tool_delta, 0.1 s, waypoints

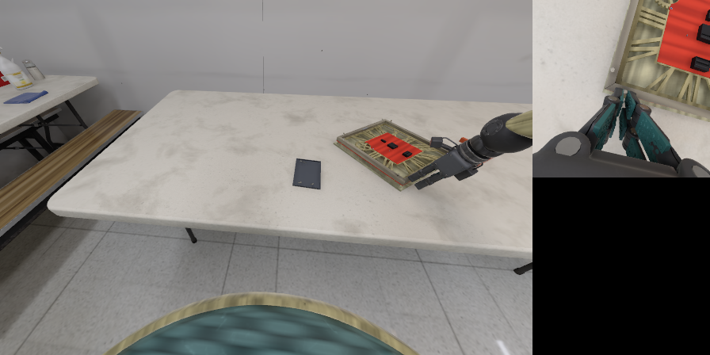R 494 451 449, -17 94 31, 87 0 49, 6. Base. Head 6 44. Camera 1263, 0 70 71, 100 0 0

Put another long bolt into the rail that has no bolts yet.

R501500498500499500503 E498500
